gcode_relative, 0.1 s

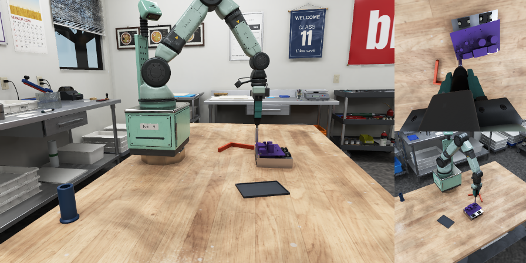R 411 90 192, 0 0 -100, 5 -100 0, 33. Camera 391 -1065 372, -21 95 -22, 98 21 -2

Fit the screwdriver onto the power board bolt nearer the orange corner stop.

G91 G1 X0.2 Y0.2 Z-0.5 A0.0 B0.0 C0.0 S0.2
